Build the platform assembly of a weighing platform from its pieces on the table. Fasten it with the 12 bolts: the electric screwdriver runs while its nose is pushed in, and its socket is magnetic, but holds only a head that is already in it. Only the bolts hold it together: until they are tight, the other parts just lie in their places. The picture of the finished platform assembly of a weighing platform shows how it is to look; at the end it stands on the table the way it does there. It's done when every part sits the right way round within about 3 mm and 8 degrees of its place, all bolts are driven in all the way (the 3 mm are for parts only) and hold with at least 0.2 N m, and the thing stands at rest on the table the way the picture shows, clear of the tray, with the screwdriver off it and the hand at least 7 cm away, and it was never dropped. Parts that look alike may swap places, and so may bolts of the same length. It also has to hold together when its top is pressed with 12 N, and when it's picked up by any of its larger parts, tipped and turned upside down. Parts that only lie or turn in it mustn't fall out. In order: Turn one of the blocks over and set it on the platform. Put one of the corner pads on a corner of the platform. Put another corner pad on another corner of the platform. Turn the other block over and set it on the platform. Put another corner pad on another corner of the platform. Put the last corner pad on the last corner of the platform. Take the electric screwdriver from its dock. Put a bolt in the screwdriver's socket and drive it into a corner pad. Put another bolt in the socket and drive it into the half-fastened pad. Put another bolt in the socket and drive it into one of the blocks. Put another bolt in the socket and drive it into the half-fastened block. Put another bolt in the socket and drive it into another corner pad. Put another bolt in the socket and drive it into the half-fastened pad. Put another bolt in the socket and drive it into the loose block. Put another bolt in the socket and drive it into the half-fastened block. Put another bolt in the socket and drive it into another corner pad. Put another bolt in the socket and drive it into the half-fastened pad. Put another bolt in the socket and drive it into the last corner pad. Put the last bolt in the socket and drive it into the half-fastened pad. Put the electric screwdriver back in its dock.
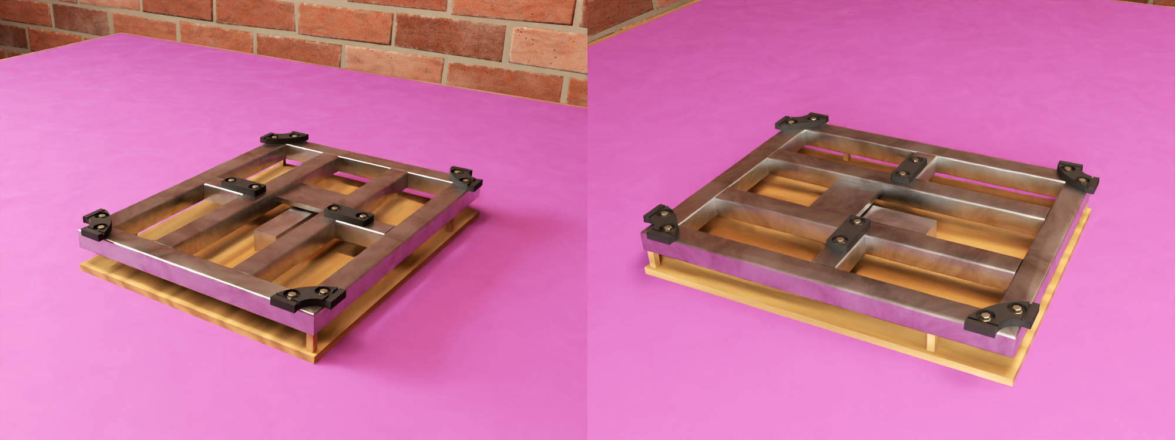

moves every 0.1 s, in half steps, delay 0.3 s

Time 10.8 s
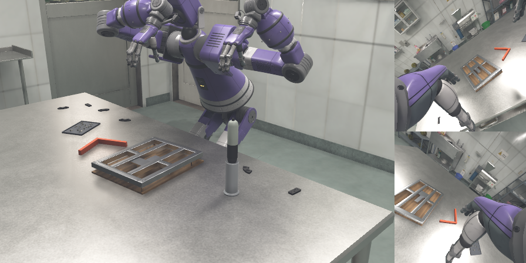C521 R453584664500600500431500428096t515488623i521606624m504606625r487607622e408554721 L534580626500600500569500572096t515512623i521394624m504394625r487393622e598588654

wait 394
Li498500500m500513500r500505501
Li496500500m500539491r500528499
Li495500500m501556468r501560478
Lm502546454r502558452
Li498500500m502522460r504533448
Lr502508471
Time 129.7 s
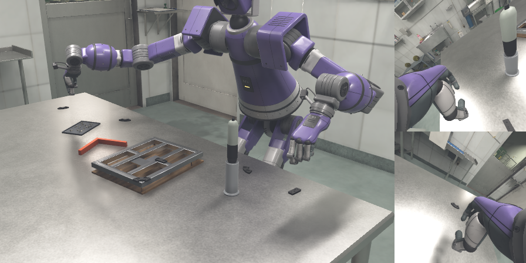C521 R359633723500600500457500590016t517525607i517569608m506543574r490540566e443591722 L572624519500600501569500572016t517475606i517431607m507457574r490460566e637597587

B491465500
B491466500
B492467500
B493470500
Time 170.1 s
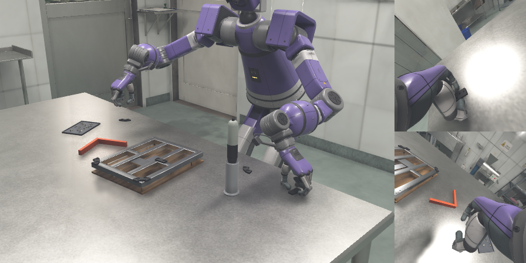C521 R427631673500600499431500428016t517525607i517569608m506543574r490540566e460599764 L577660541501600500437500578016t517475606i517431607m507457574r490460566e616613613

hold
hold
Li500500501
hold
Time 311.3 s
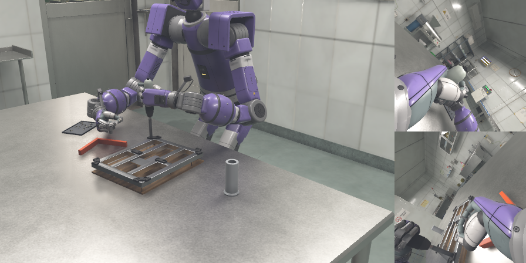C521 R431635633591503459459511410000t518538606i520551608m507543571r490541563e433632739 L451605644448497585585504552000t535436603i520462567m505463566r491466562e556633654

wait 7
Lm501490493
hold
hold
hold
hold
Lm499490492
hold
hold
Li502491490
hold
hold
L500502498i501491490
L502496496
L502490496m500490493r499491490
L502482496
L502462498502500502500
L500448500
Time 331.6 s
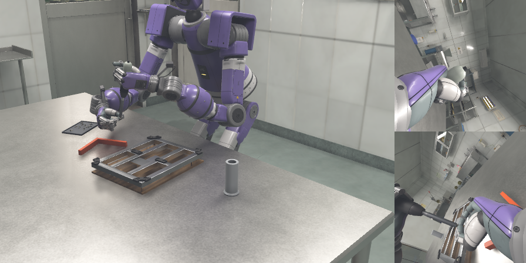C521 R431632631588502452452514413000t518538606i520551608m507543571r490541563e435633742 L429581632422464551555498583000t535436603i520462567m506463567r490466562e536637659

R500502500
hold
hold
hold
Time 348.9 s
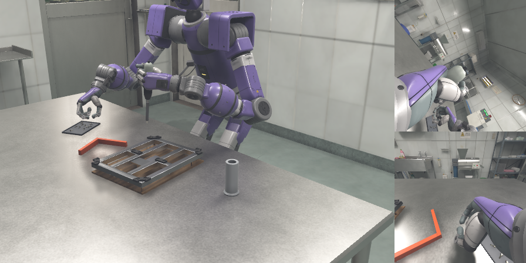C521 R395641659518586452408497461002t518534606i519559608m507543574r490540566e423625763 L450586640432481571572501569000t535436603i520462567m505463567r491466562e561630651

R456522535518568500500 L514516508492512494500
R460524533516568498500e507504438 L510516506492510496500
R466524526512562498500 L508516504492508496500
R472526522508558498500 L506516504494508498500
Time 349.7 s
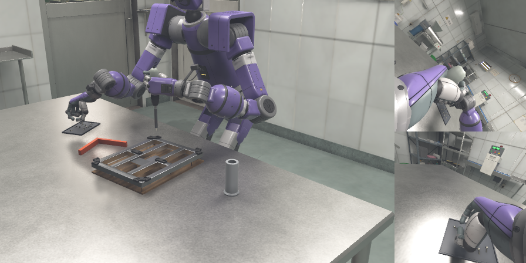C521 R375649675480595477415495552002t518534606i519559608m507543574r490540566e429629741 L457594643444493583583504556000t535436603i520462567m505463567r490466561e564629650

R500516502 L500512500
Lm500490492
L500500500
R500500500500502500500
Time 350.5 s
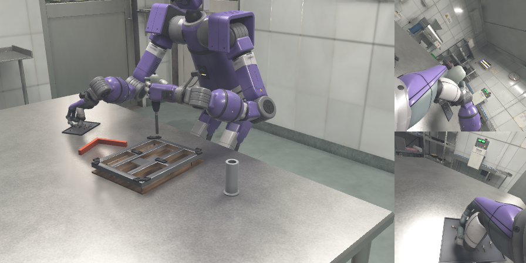C521 R373656677478596481423495564002t518534606i519559608m507543574r490540566e431630737 L457599644445494583583503555000t535436603i520462567m506463566r490466561e565630652

hold
hold
hold
Lm500490493
Lr499491491
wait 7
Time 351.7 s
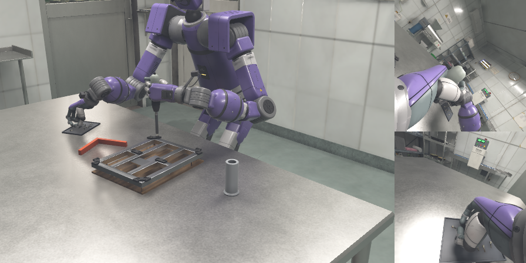C521 R373656677478596481423495564002t518534606i519559608m507543574r490540566e431630737 L457599644445494583583503555000t535436603i520462567m506463567r490466562e565630652

hold
hold
hold
hold
Lr500491490
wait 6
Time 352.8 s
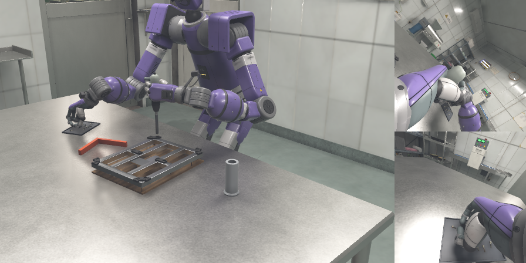C521 R373656677478596481423495564002t518534606i519559608m507543574r490540566e431630737 L457599644445494583583503555000t535436603i520462567m506463567r491466562e565630652

hold
hold
Lm499490492r499491490
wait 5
Lm500490493
hold
R500502500
R494508494 L500500498
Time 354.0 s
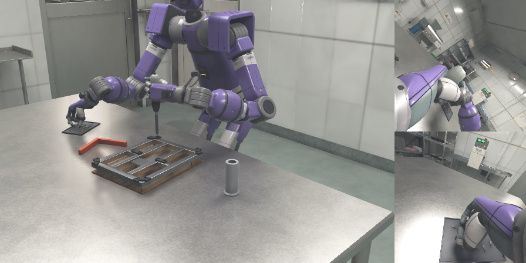C521 R373656677478596481423495564002t518534606i519559608m507543574r490540566e431630737 L457599644445494583583503555000t535436603i520462567m505463567r491466562e565630652

R488514486 L498502498
R490514488 L498502498
R496514496 L500504500
R500512502 L502504500m501490492
R502510502 L500504500
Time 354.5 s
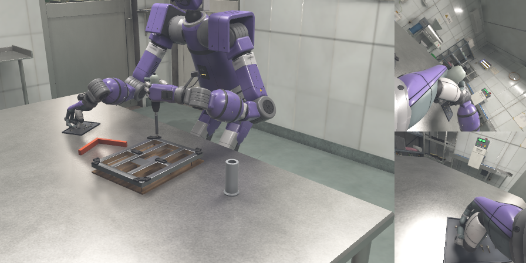C521 R371658675479596481423495564002t518534606i519559608m507543574r490540566e431629736 L457600643445494583583503555000t535436603i520462567m505463567r491466562e564630652

R500508500 L500504500
Rt500500501e494496504 L500504500
hold
Ri499500500 L498502500
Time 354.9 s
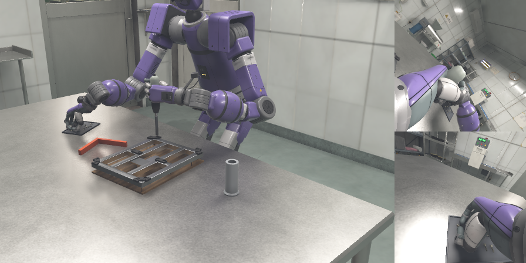C521 R371660675478596481423495564002t518535606i519559608m507543574r490540566e431630736 L457601643445494583583503555000t535436603i520462567m506463566r491466561e564630653

hold
Rt500504501i500496501 Lm499490493
hold
Ri501495500
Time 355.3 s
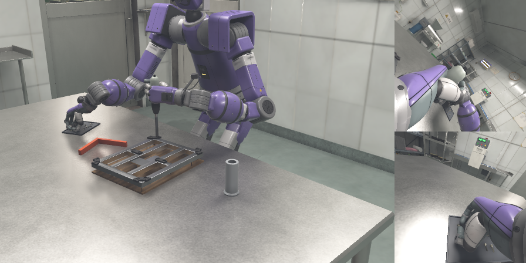C521 R371660675478596481423495564001t518535606i518559607m507543574r490540566e430629736 L457601643445494583583503555000t535436603i520462567m506463566r491466561e564630653

Ri501495499
hold
R500504502t499502501i500497500 Li502491491
Rt500499500i500499500
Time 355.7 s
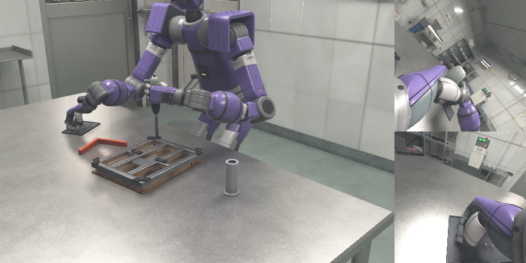C521 R371660675478596481423495564000t518539606i519554608m507543574r490540566e430629736 L457601643445494583583503555000t535436603i520462567m505463567r491466561e564630653

Ri500499499m500500498r500500499
Rm500500497r500500498
Rt499501500i500498499
R500498500t499501500m500500498r500500498 L500500500r499491491
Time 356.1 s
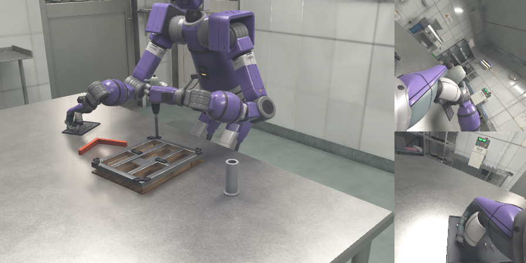C521 R371660675478596481423495564000t518539606i519552608m507543574r490540566e430629736 L457601643445494583583503555000t535436603i520462567m505463567r491466561e564630653

R500484500 L500504500
R504468498500494500500 L500510502i501491490
R508452496500482500500 L498514504m500490492
R518446490500470500500 L498514504
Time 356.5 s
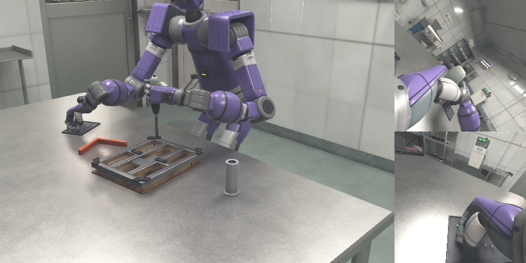C521 R371660675478596481423495564000t518539606i519552608m507543571r490540564e430629736 L457601643445494583583503555000t535436603i521462567m505463567r491466562e564630653

R534448480496454502500 L498512502
R546456469494440502500 L500510500500500500500
R554464463492434502500e489498548 L500508500
R559474459490432500500
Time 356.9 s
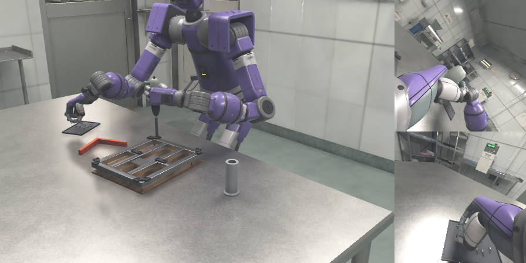C521 R374649673482596477413495550000t518539606i519552608m507543571r490540563e428628738 L457603644445495583583504555000t535436603i520462567m505463567r491466562e564630654

R561484457486432498500
R559490455482434494500
R559490455478436492500e487492542 Li500491490
R559492455476436488500
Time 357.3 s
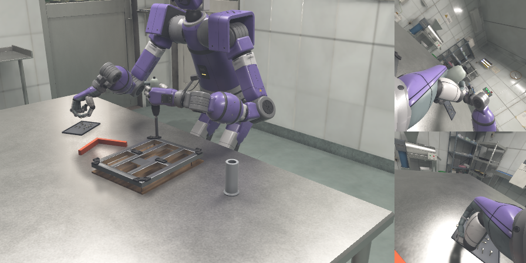C521 R386642664495594465400495503000t517539606i519552608m507543571r490540563e427628748 L457604644445496583583504555000t535436603i520462567m505463567r491466562e564630654

R559492455474436484500t501501499
R555494455472442478500 L498508498r499492490
R555496453470446470500
R553496455469452462500 Li501491490
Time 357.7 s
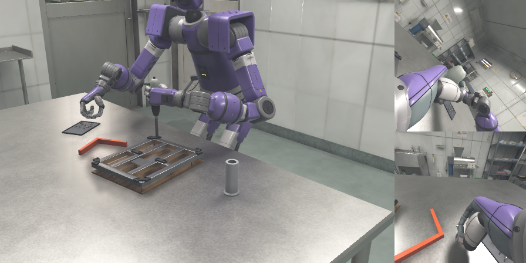C521 R399640656516588455408497462000t517539606i519552608m507543571r490540563e424627756 L457604644445496583583504555000t535436603i520462567m505463567r491466562e564631654

R551496455469458456500
R549498455469462450500
R543498457471470446500
R539500461471478442500
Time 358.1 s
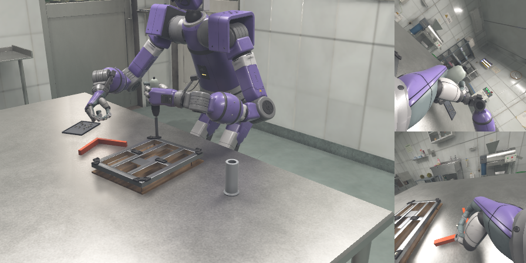C521 R413638646551571452431502428000t518538606i519551608m507543571r490540563e421625757 L456604644445496583583504555000t535436603i520462567m505463567r490466562e564631654

R534500470475486442500
R534504474481490448500t500502500
R528502478487494462500
R520502484492498478500 L500508498
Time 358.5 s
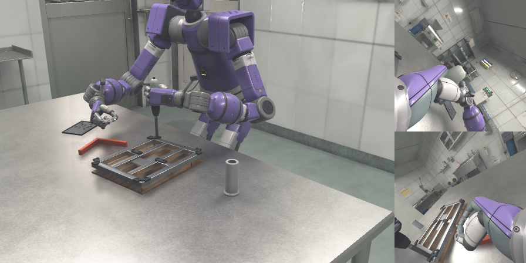C521 R425636637585529457453507412000t518538606i519551608m507543571r490540563e425627748 L456604644445496583583504555000t535436603i520462567m505463567r490466562e564631654

R510502492
hold
L500508500
Li502491490
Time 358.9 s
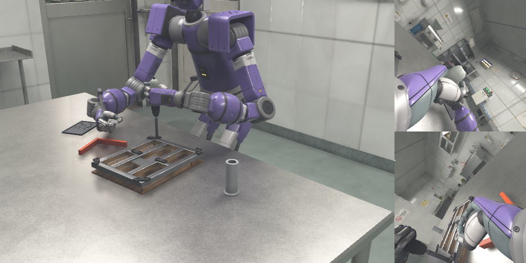C521 R431635633591503459459510409000t518539606i519551608m507543571r490540563e432631740 L456604644445496583583504555000t535436603i520462567m505463567r490466562e564631654

hold
hold
hold
Lm500490493
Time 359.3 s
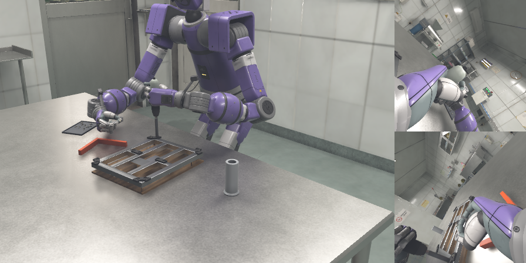C521 R431635632591503459458510410000t518539606i519551608m507543571r490540563e433631740 L457604644445496583583504555000t535436603i520462567m505463567r490466562e564631654

Li501491490
hold
L500508498r499491490
hold
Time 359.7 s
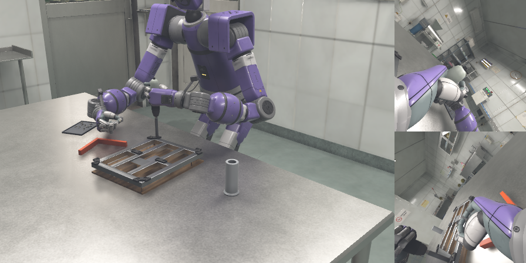C521 R431635632591503459458510410000t518539606i519551608m507543571r490540563e433631740 L457604644445496583583504555000t535436603i521462567m506463567r490466562e564631654

hold
R500500498t500502499
Li500492490
Lm500490492
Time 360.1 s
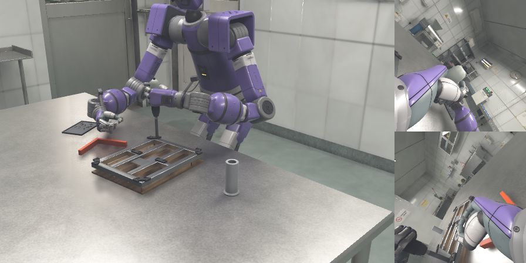C521 R431635632591503459458510410000t518539606i519551608m507543571r490540563e433631740 L457605644445496583583504555000t535436603i520462567m506462567r490466562e564631654

Rt500501499i500499500
hold
hold
Rt500502499
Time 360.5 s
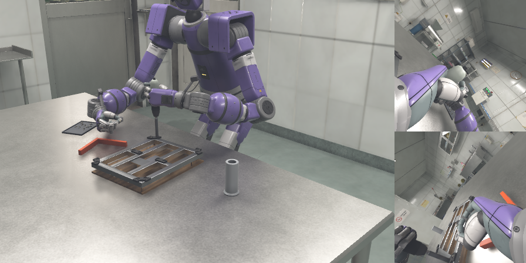C521 R431635632591503459458510410000t518539606i519551608m507543571r490540563e433631740 L457605644445496583583504555000t535436603i520462567m506463567r490466562e564631654

hold
Lm499490492
hold
Li501492490
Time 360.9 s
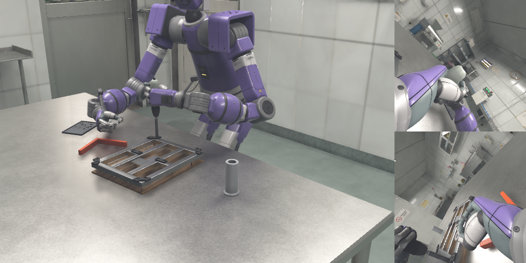C521 R431635632591503459458510410000t518539606i519551608m507543571r490540563e433631740 L457605644445496583583504555000t535436603i520462567m506463567r490466562e564631654

hold
hold
hold
hold
hold
hold
Lm500490492
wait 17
Lr500491490
Lm500490493
hold
hold
hold
hold
hold
Lr499491490
hold
L500504498
L502498496
L502490496
L500484496
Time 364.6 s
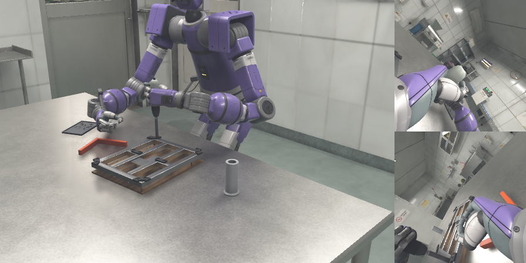C521 R431635632591503459458510410000t518539606i519551608m507543571r490540563e433631740 L457605644445496583583504555000t535436603i520462567m506463567r491466562e564631654

L500470496
L500452498500502502500
L496438496502504504500r499492490
L486424490504506508500m499490492
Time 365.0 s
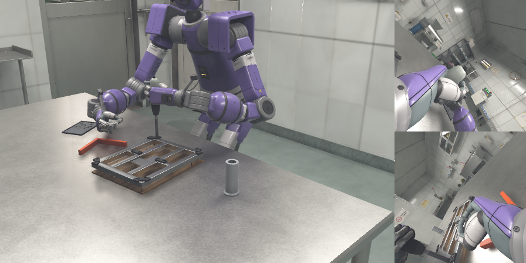C521 R431635632591503459458510410000t518539606i519551608m507543571r490540563e433631740 L457603643445495583583503555000t535436603i520462567m506463567r491466562e564631654

L474418484508510514500
L464418478514514518500
L458424475516514520500
L456436475516514520500i502492490m500490492
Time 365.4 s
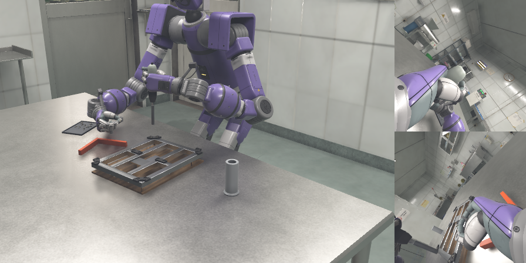C521 R431635632591503459458510410000t518539606i519551608m507543571r490540563e433631740 L455587642449490585585506552000t535436603i520462567m505463567r490466561e561628647

L460446479512512518500
L466456480508508512500
L472464482506504506500
L480472486
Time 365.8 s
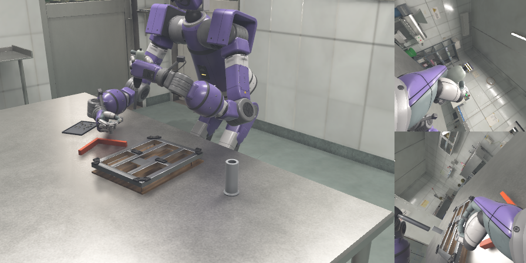C521 R431635632591503459458510410000t518539606i519551608m507543571r490540563e433631740 L446571637462472588589513543000t535436603i520462567m505463566r490466561e543628640

L488482492i501491490m500490493
hold
L498498500
Lr499491491
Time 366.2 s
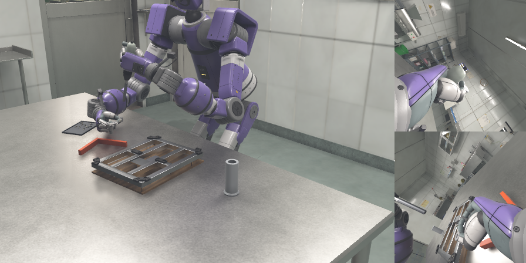C521 R431635632591503459458510410000t518539606i519551608m507543571r490540563e433631740 L441564633466467588590515541000t535436603i521462567m505463566r490466561e532625637

hold
Li501491490
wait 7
Lr500491491
hold
Lm501490493
hold
hold
Li500491490m500490493
Lr499491491
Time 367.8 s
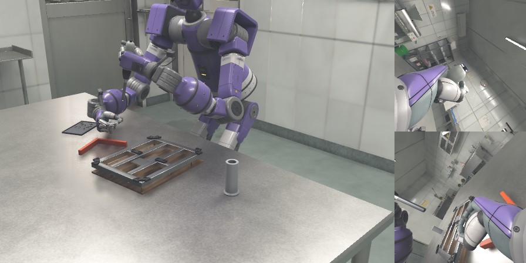C521 R431635632591503459458510410000t518539606i519551608m507543571r490540563e433631740 L440564633465467588590515541000t535436603i520462567m506463567r491466561e531625636

hold
hold
Li501491490m499490493
hold
hold
hold
hold
hold
Lm500490492
hold
hold
Li502491491
hold
hold
hold
hold
hold
Li501491490
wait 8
Lm501490493
hold
hold
hold
hold
Lm499490492r499491490
hold
hold
hold
hold
Li500491490
hold
hold
Li501491490
hold
hold
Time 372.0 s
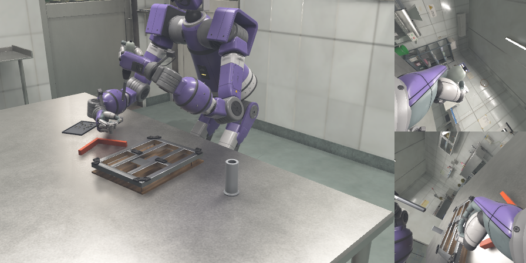C521 R431635632591503459458510410000t518539606i519551608m507543571r490540563e433631740 L440564633465467588590515541000t535436603i520462567m505463566r490466561e531625636

hold
hold
hold
hold
hold
Li502491490
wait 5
L500502502
R500500500502498496500 L498518506498504502500i501491490m501490493
R500500500502492494500 L496534510496508502500
R502502498504486488500 L496546512496516502500
R502502498506482484500 L498550512494522504500m500490493
R500502498508480482500 L498552512492524504500
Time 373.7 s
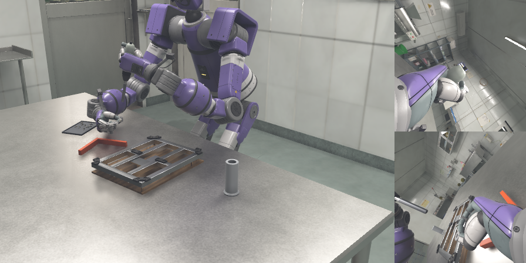C521 R431635632592502460460512409000t518539606i519551608m507543571r490540563e432631739 L440566634467467588590516540000t535436603i520462567m506463567r490466561e531625637

R500500498506480484500 L498548512492522504500
R500500498504486488500 L498536512494516504500
R500500500504492494500 L500526508496510502500m499490493
R500500502502496498500 L500512504498506502500
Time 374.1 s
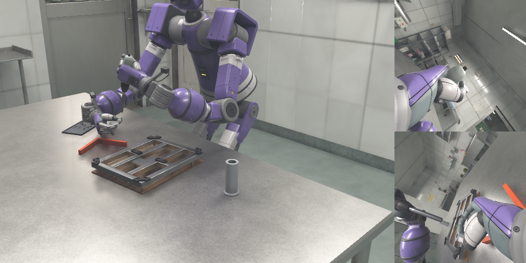C521 R431635632596492472474519405000t518539606i519551608m507543571r490540563e430628733 L440577637482470594595520525000t535436603i520462567m506463567r490466561e527627640

hold
hold
hold
hold
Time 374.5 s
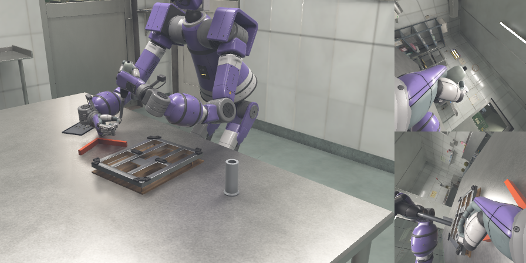C521 R431635633597488478481522404000t518539606i519551608m507543571r490540563e428626729 L440582638489470595596522518000t535436603i520462567m505463567r490466561e524627640

hold
hold
Lm500490492
hold
hold
hold
hold
Li500491490
hold
hold
hold
hold
Li501491490
hold
hold
Lr500491491
Li502491490m500490493
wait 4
Ri500499499
hold
Lr499491491
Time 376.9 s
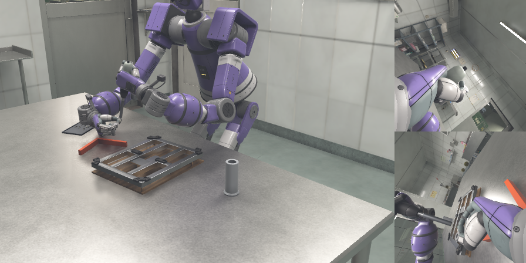C521 R431635633597488478481522404000t518539606i519551608m507543571r490540563e428626729 L440582638489471595596522518000t535436603i520462567m506463567r491466561e524627640

hold
hold
Li501491491
hold
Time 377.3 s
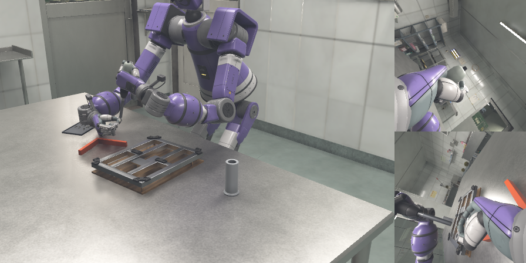C521 R431635633597488478481522404000t518539606i519551608m507543571r490540563e428626729 L440582638489471595596522518000t535436603i520462567m506463567r491466562e524627640

hold
hold
hold
hold
Lm500490492
hold
hold
Li500491490
hold
hold
Li501491490
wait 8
Li502491490
hold
hold
Lr499491490
hold
hold
hold
Li501491490
Lm499490493
hold
hold
hold
hold
hold
hold
hold
Lm500490492
hold
hold
hold
Lm500490493
hold
Lr499491491
hold
hold
hold
hold
Li500491490
hold
hold
hold
hold
Li501491490m501490492
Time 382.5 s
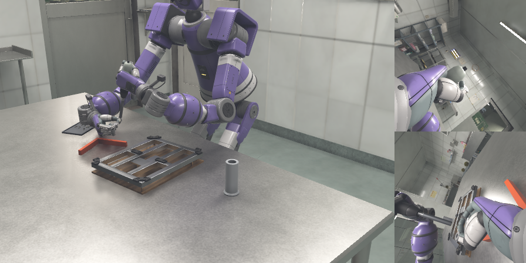C521 R431635633597488478481522404000t518539606i519551608m507543571r490540563e428626729 L440582638489471595596522518000t535436603i520462567m505463567r490466561e524627640

hold
hold
Li502491491
hold
Lm500490493
hold
Lm499490493
hold
hold
Li501491490
hold
Lr500491491
hold
Lm500490492
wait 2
R502498498500498500500
R502492498500492498500
R502488496500488498500
R502486496500486498500
